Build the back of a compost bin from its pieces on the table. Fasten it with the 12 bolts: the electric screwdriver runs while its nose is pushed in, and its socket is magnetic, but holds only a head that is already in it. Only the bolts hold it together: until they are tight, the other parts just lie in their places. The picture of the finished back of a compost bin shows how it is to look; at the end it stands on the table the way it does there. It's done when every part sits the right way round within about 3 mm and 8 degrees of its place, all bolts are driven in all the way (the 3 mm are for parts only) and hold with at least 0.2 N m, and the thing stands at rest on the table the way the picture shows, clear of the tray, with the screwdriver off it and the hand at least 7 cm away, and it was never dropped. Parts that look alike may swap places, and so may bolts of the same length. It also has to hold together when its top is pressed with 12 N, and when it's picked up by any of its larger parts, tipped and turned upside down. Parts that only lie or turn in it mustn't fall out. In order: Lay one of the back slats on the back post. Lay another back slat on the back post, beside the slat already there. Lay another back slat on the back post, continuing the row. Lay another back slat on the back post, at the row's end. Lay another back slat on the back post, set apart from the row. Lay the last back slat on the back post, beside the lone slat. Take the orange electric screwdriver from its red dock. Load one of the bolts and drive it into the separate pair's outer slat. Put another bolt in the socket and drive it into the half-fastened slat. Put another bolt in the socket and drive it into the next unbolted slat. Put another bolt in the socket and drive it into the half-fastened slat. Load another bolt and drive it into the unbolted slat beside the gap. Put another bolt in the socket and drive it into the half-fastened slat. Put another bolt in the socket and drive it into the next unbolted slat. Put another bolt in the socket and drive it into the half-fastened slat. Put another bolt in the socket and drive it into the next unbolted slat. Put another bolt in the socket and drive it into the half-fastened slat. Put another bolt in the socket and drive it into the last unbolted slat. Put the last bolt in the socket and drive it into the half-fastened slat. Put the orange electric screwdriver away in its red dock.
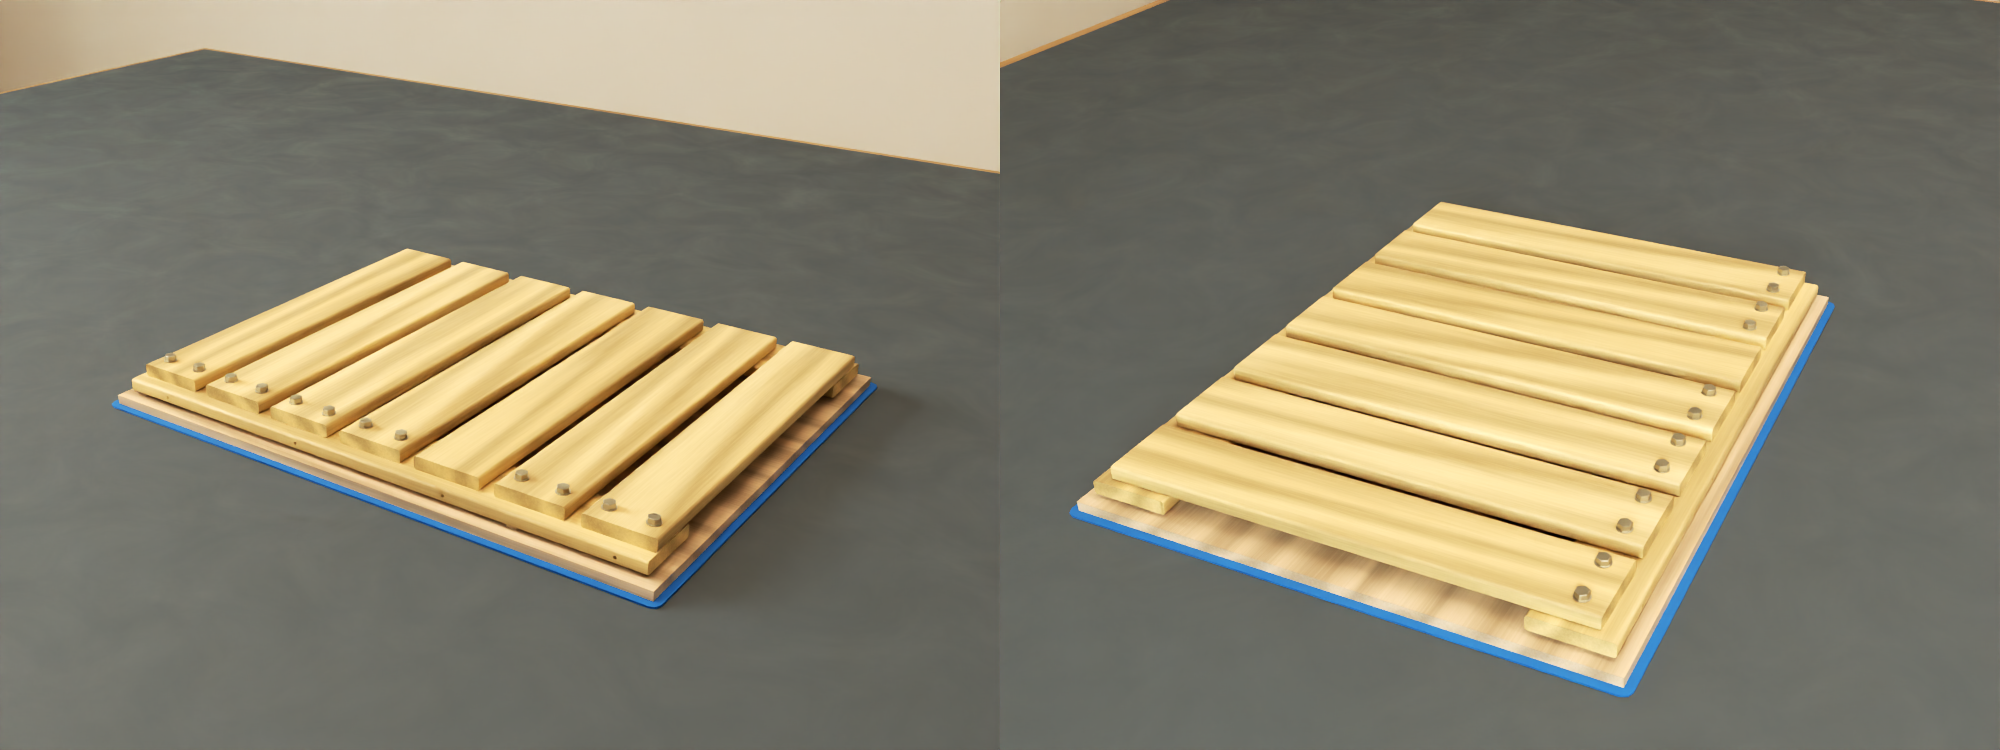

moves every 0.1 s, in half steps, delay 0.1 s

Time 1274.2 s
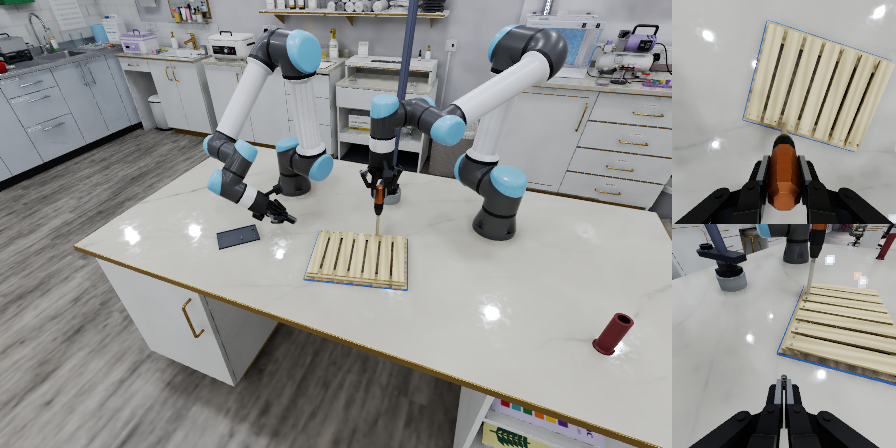C537 R454683494577563511515500401002 L529652487500600499401500486029

hold
L500508500
hold
hold
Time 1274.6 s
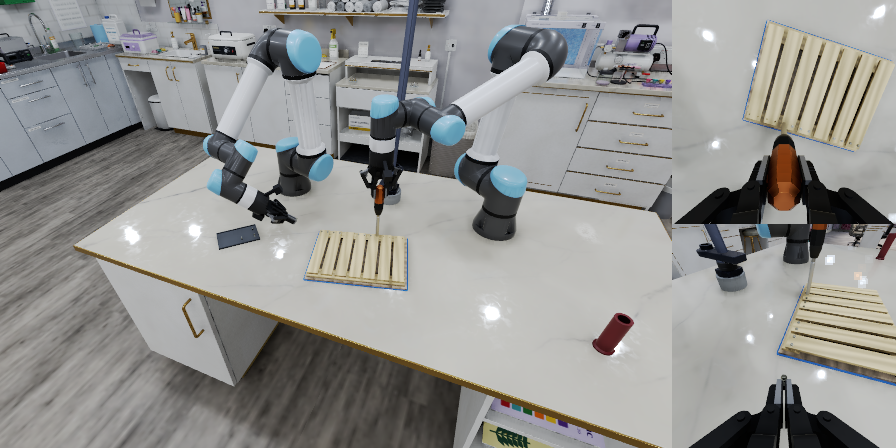C537 R454683494577563511515500401002 L529652487500600499401500486029

hold
hold
L501508502
hold
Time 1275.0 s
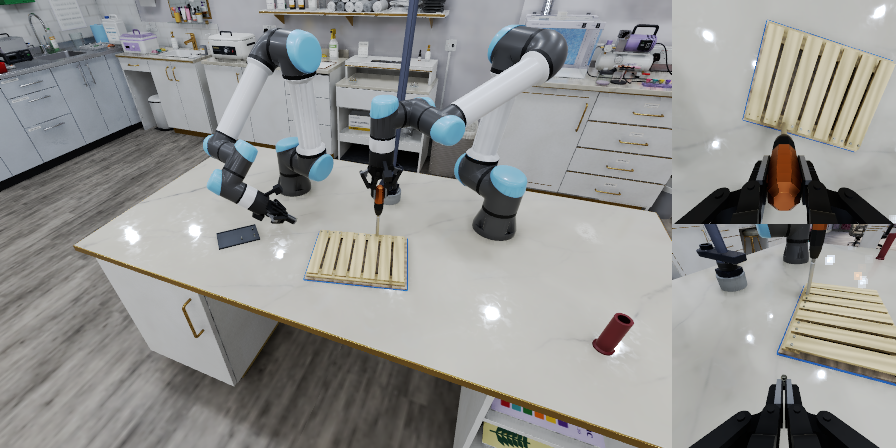C537 R454683494577563511515500401002 L529653487500600499401500486029

hold
hold
hold
L500508500
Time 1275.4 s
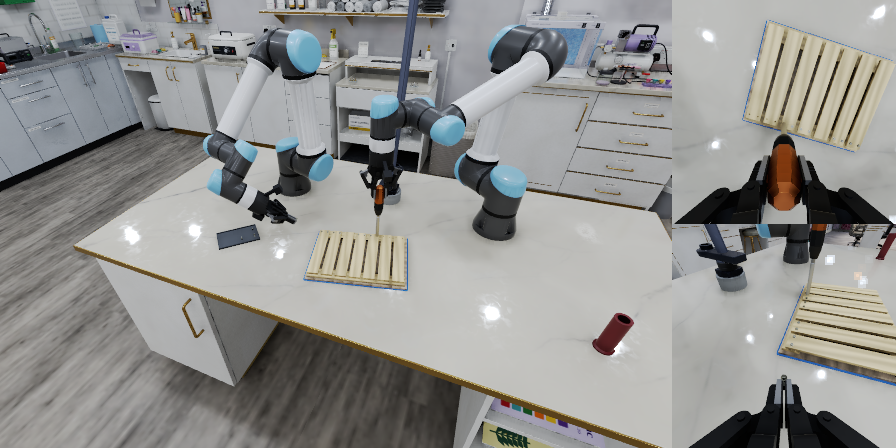C537 R454683494577563511515500401002 L529653487500600499401500486029

hold
hold
hold
hold
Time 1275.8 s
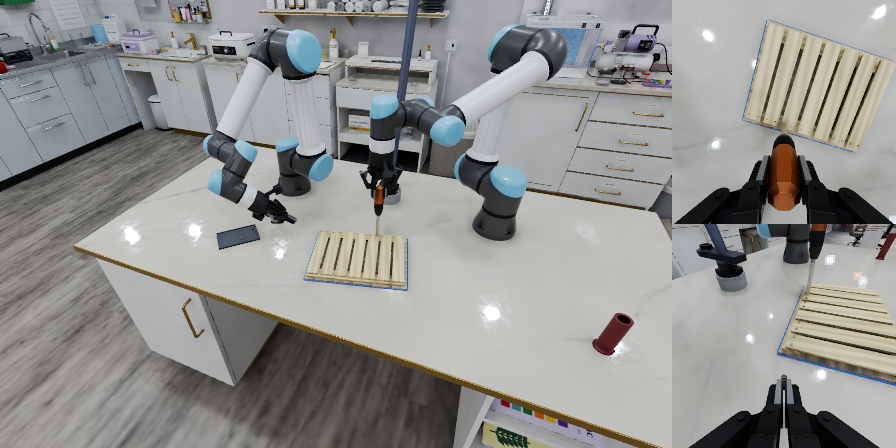C537 R454683494577563511515500401002 L529653487500600499401500485029

hold
hold
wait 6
L500502500
L500496500
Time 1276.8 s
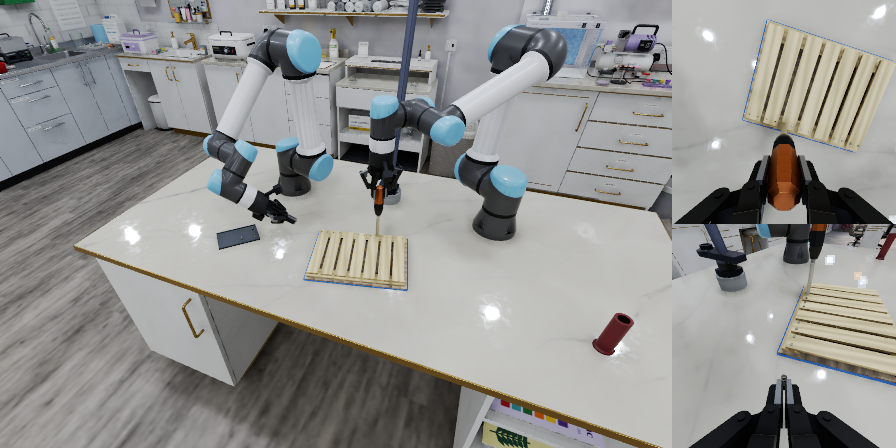C537 R454683494577563511515500401002 L529653487500600499401500486029

L500496500
L500496500
L500494500
L500490500
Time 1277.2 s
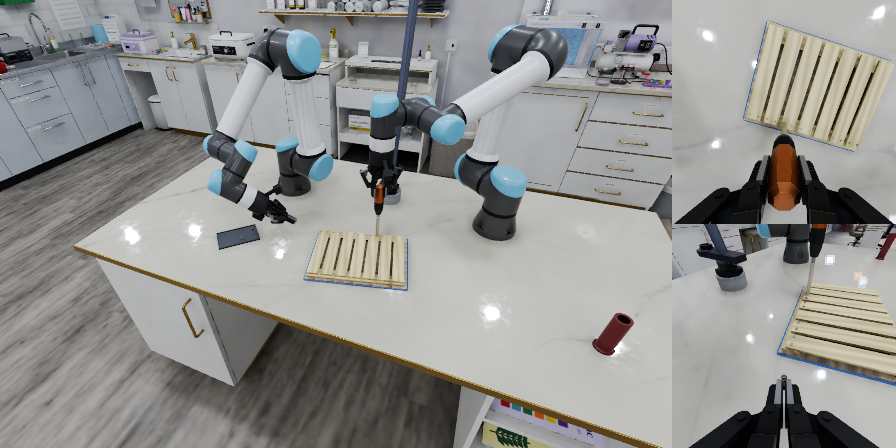C537 R454683494577563511515500401002 L529652487500600499401500486029

L500486500
L500484500
L499482503501500502500
L493478504499500503500
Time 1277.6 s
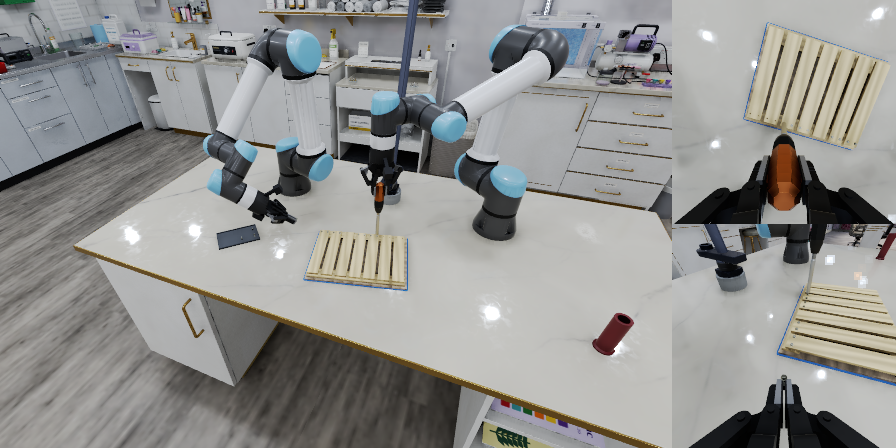C537 R454683494577563511515500401002 L529649487500600499401500486029

L479480507498500507500
L463484510499500511500
L445486513497500518500
L430482516497500524500
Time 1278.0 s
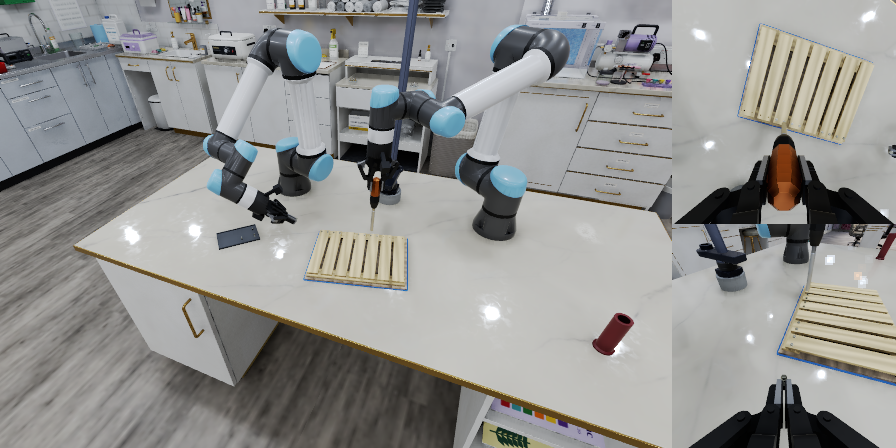C537 R454683494577563511515500401002 L523646489493600498401493486029

L415476523496500528500
L405474526495500531500
L405476526496500533500
L405478524496500533500
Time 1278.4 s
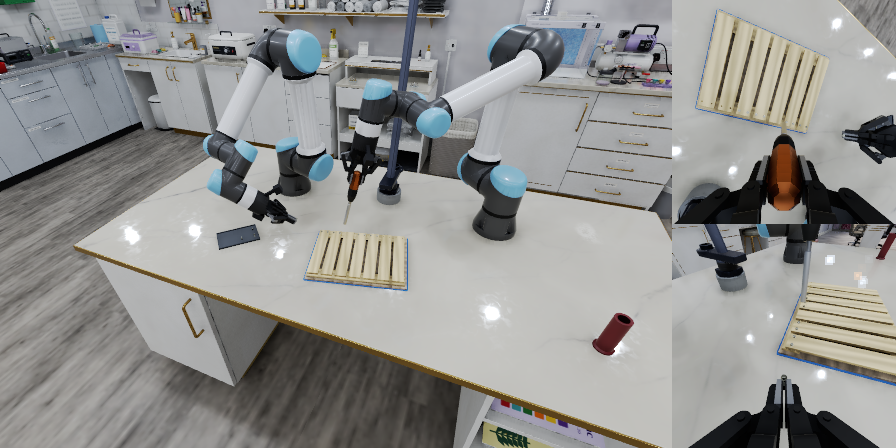C537 R454683494577563511515500401002 L505641494474596494405473486029

L415480523497500530500
L429484521498500526500
L444494514496500520500
L457504510498500513500
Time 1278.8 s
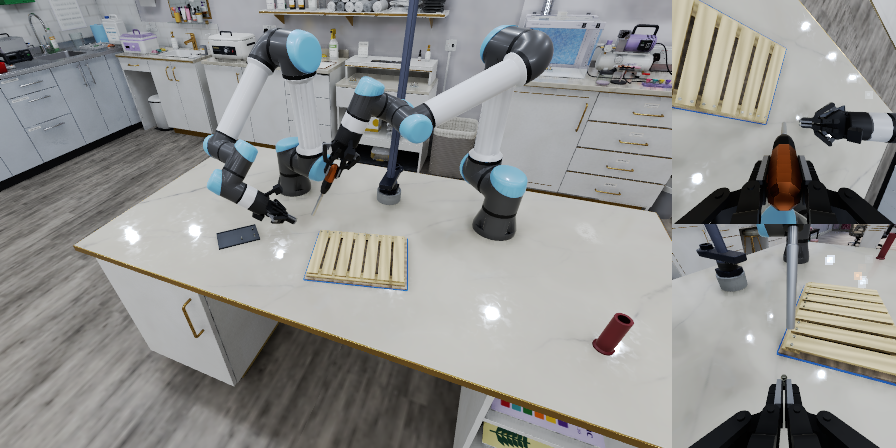C537 R454683494577563511515500401002 L487637498456589492412455487029

L474508504499500509500
L486508502
hold
L498500501501500502500
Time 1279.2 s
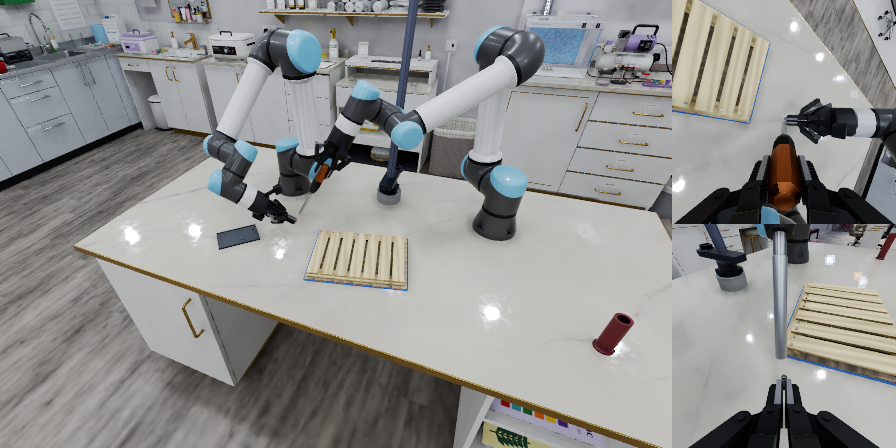C537 R454683494577563511515500401002 L482639499451587491414451487029

hold
hold
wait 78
R503498501501500496500
R503494503501502489500
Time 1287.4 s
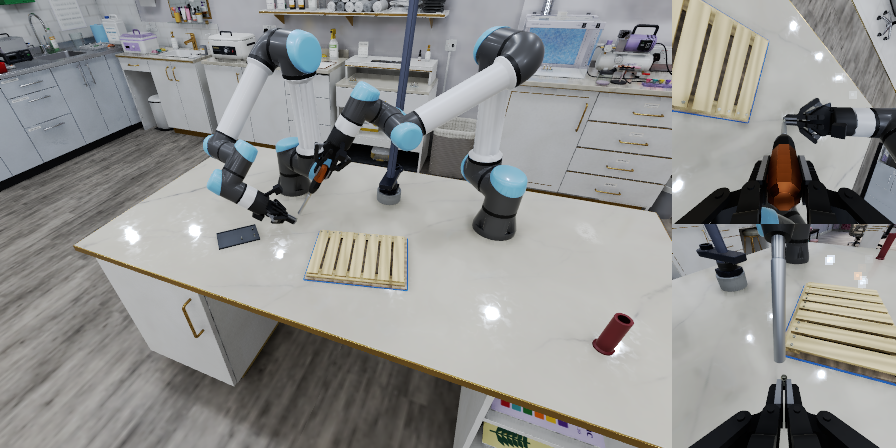C537 R454683494577562511515500401002 L482639499451587491414450487029

R505492503501502485500
R506490505503500478500
R506490505504498480500
R506490505502500487500
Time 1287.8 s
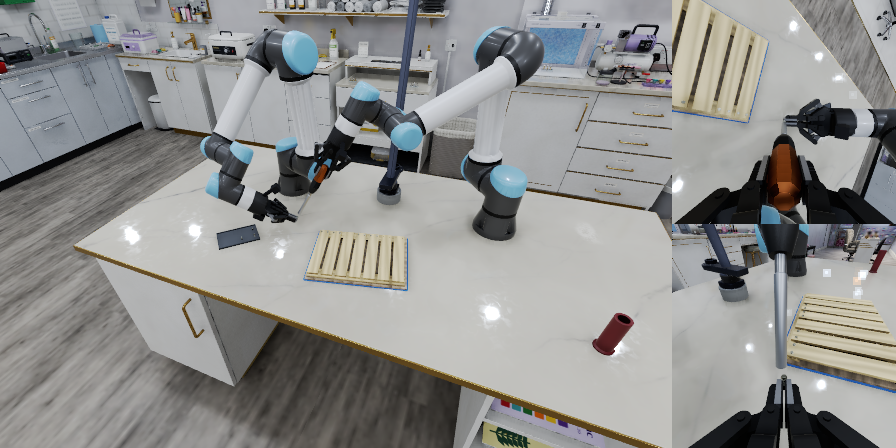C537 R455681495585552512514500401002 L482639499451587491414450487029

R505492503502500493500
hold
R502498499
R503496501
